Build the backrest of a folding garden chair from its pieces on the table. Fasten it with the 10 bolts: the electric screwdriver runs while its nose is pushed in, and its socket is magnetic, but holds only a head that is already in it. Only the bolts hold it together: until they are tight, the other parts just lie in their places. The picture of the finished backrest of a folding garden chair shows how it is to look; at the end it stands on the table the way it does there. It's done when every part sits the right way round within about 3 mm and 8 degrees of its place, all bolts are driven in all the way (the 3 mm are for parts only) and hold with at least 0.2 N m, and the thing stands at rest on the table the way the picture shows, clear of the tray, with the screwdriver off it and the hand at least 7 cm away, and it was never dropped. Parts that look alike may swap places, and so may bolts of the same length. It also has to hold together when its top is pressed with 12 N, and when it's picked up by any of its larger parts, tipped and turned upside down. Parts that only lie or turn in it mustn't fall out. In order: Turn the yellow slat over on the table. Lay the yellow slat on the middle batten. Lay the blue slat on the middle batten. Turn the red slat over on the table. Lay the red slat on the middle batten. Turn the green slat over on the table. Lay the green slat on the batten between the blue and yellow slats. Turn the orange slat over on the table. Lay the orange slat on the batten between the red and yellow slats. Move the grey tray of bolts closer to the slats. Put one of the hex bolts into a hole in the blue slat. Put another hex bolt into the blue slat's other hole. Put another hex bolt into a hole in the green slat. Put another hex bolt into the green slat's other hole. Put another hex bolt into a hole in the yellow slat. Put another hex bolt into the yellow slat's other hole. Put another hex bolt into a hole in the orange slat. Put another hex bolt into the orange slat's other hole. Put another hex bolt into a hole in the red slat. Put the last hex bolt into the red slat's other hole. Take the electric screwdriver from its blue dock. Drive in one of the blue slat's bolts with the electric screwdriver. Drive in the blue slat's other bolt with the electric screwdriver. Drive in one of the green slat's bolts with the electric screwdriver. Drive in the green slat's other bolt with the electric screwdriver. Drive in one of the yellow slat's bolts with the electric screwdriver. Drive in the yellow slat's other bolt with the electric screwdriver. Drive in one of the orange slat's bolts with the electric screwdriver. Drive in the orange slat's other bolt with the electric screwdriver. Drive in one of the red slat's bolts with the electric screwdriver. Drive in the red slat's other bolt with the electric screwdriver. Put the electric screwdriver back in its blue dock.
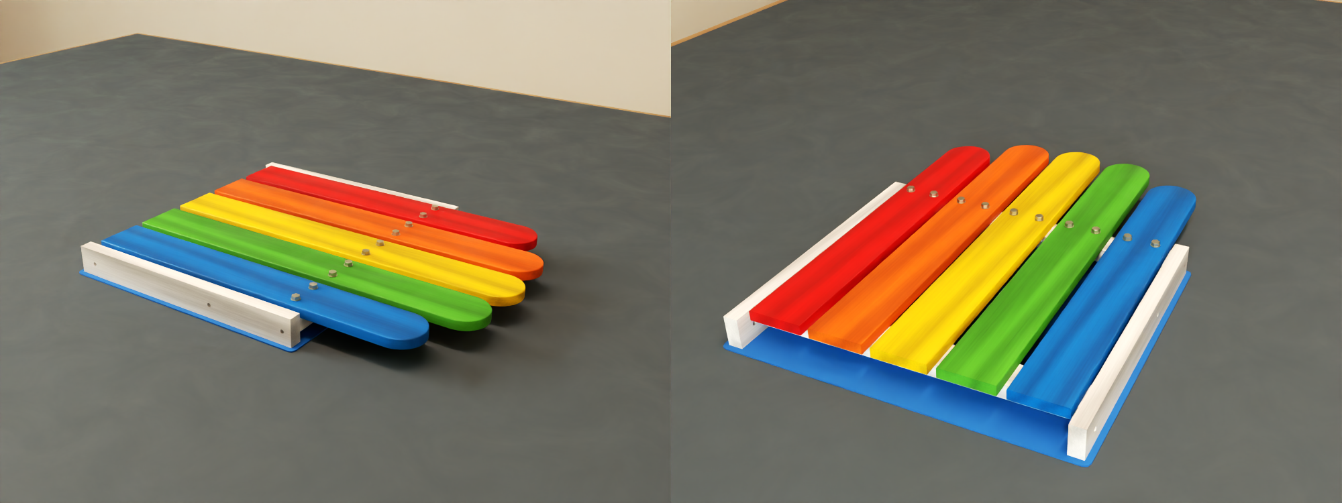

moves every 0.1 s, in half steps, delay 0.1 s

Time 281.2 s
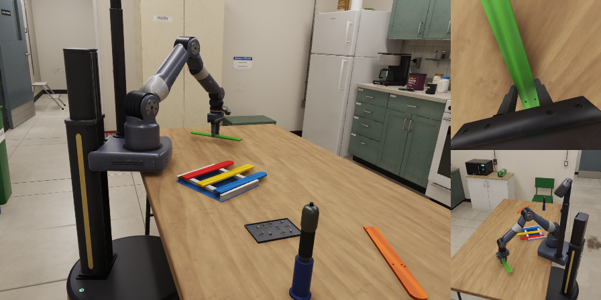C518 R491625697500600499458499409037e457510647

R509470445500520500500
R514480423500528500500
R517488405500536500500
R518492396500540500500
R519494392500540500500
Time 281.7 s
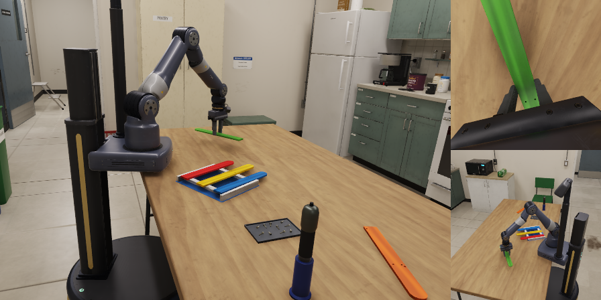C518 R494619678499600499437499422037e456500635

R519494392498540500500
R516494395498538500500
R518496396500538500500
R519496394500540500500
R518494396498538500500
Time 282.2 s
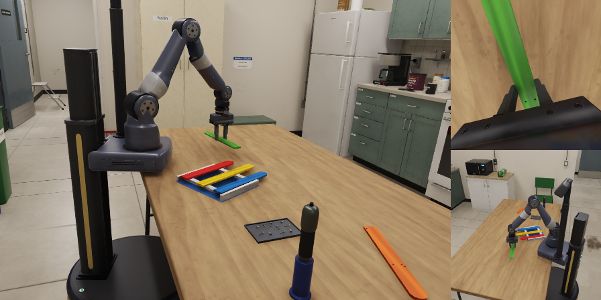C518 R499618649499600500413499451037e459492620

R518494396498538500500
R519494394498540500500
R517496393498540500500
R517496393500538500500
R519494394500538500500
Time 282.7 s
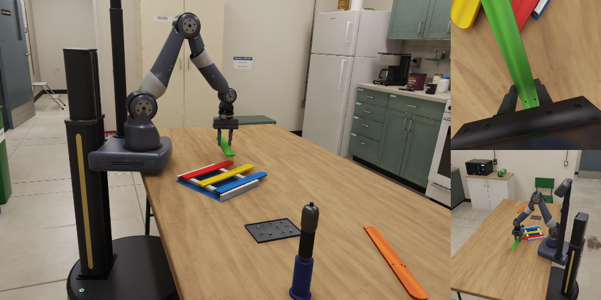C518 R504617621498600500401498487037e460488605

R518494396498540500500
R518494396498540500500
R520496396498538500500
R520496396498538500500
R518496396498538500500
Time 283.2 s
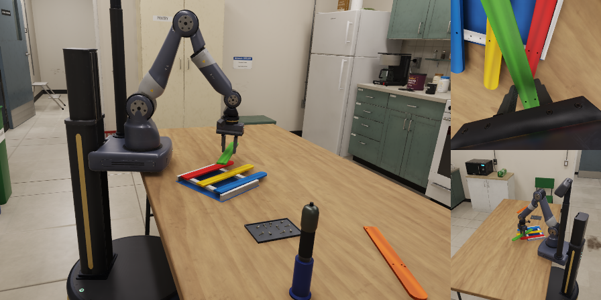C518 R509616592498600500403498524037e462487591

R518494396498538500500
R520494396498540500500
R520498396498538500500
R519504408498534500500
R514510425500528500500
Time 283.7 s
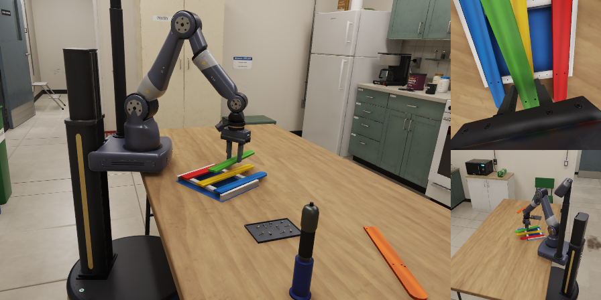C518 R514615564499600500418499557037e464489577

R510518447500520500500
R507526471498510500500
R502532486498504500500
R499532496
R500522500
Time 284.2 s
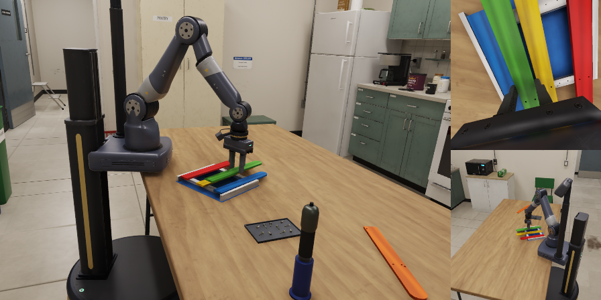C518 R516622554498600500427499568037e469494570

R500514500
R500508500
hold
hold
hold
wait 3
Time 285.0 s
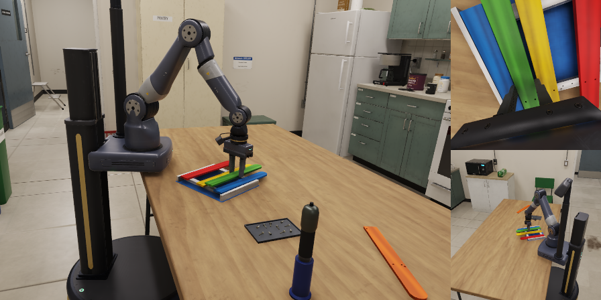C518 R516625554498600500426499568037e472496569

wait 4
R500502500
R500504502
R500506502
R498506502
R500504500
R500502500
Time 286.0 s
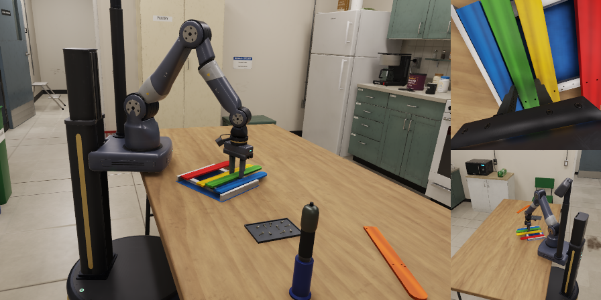C518 R516626555498600500426499568037e473497569

hold
hold
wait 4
R498498498500500498514
R498500498500500498505
R498500500500500500500
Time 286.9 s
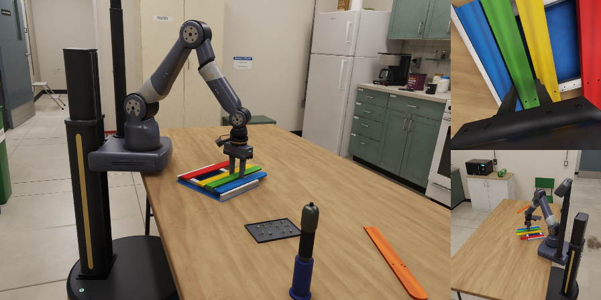C518 R516627554499600500426499568042e473497569

hold
hold
R498496500
R498490500
R500488500
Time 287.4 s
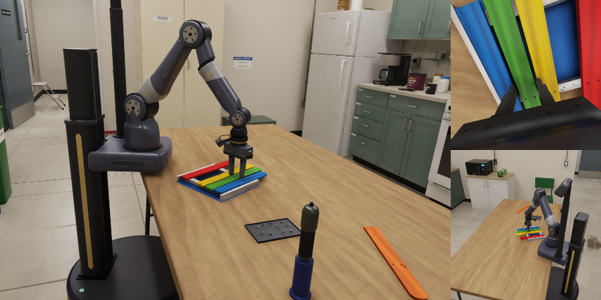C518 R516626555499600500426499568042e473497569

hold
R498498500
R498498500500500500486
hold
hold
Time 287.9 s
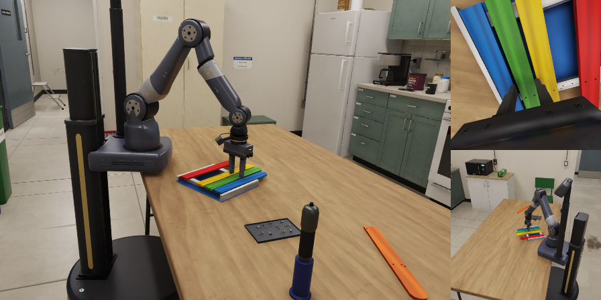C518 R516625555499600500426499568034e472496569

hold
R498500500500500500490
R498502500
R498506500
R500506500
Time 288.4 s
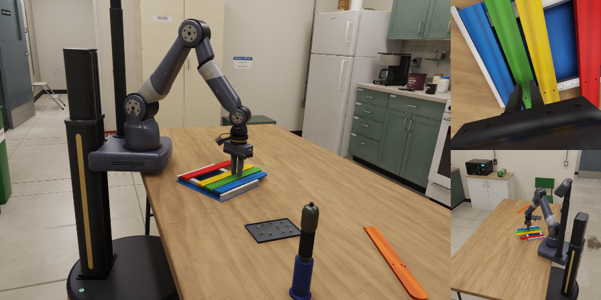C518 R516625555499600500426499568018e472496569

R500506500
R500506500
R498506500
hold
hold
hold
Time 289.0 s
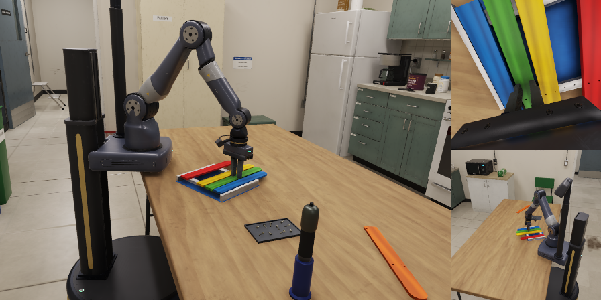C518 R516627555499600500426499568018e473497569

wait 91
R498496500
R498488500
R498476500
R500468500
R500462502
R500462502
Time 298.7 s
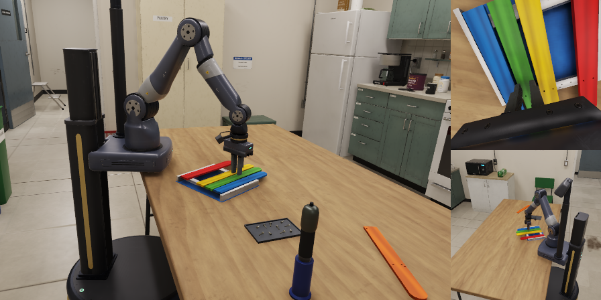C518 R516622555499600500426499568018e470495570

R498470500
R498480500
hold
R500496500
hold
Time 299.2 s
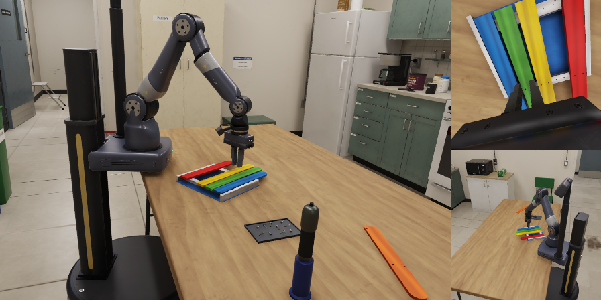C518 R516616555499600500426499568018e466491571

hold
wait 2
B500499500
B501492500
B502481500
B502470500
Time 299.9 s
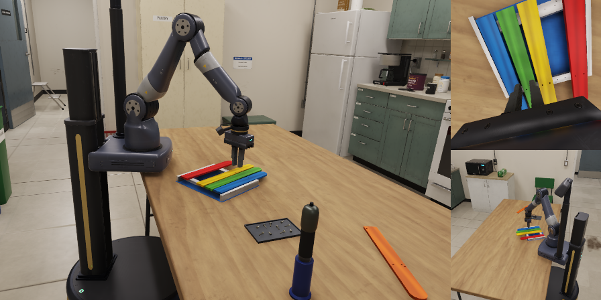C518 R517616553499600500426499568018e466491570

B503459500
B504451500
B505444501
B505438501
B505435500
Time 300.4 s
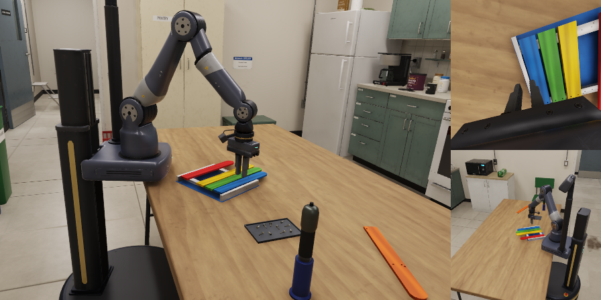C518 R520616527499600500426499568018e469491547

R498500498 B505436500
B505436500
B505440500
B504447500
B504454500
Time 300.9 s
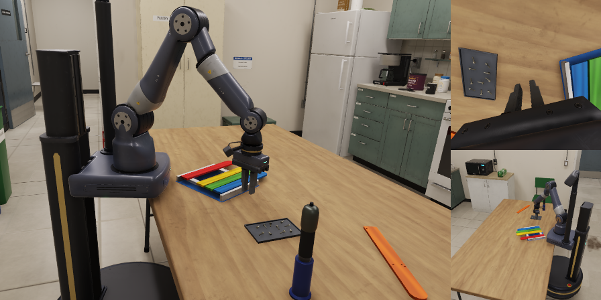C518 R524616493499600500426499568018e473491512

B503464500
B502474500
B501485500
hold
B501499500
